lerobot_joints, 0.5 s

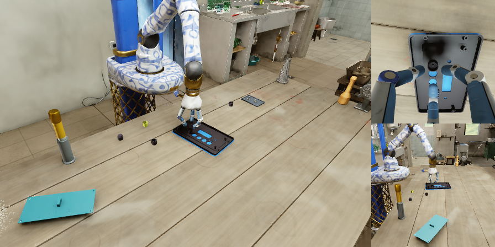R joints -6 40 -20 111 24 33 -98, 487 -77 61, 0 1 -100, 38 92 0, 35, tips 0 -26 146, 22 13 146, -22 13 146. Torso joints 530. Base. Camera 1132 -711 679, -60 56 -57, 66 75 4
{"j1.pos": -5.5, "j2.pos": 40.1, "j3.pos": -19.8, "j4.pos": 111.0, "j5.pos": 24.0, "j6.pos": 32.9, "j7.pos": -97.7, "grip.pos": 25, "thumb_x.pos": 0.0, "thumb_y.pos": -25.6, "thumb_z.pos": 146.0, "index_x.pos": 22.1, "index_y.pos": 12.7, "index_z.pos": 146.4, "middle_x.pos": -22.1, "middle_y.pos": 13.1, "middle_z.pos": 146.2, "t1.pos": 530.1, "forward.pos": 0.0, "left.pos": 0.0, "turn_left.pos": 0.0}

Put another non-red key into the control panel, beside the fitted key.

{"j1.pos": -6.5, "j2.pos": 39.8, "j3.pos": -19.7, "j4.pos": 111.6, "j5.pos": 24.0, "j6.pos": 32.5, "j7.pos": -96.8, "grip.pos": 32, "thumb_x.pos": 0.0, "thumb_y.pos": -30.6, "thumb_z.pos": 146.0, "index_x.pos": 27.1, "index_y.pos": 15.7, "index_z.pos": 146.4, "middle_x.pos": -27.1, "middle_y.pos": 15.0, "middle_z.pos": 146.2, "t1.pos": 530.1, "forward.pos": 0.0, "left.pos": 0.0, "turn_left.pos": 0.0}
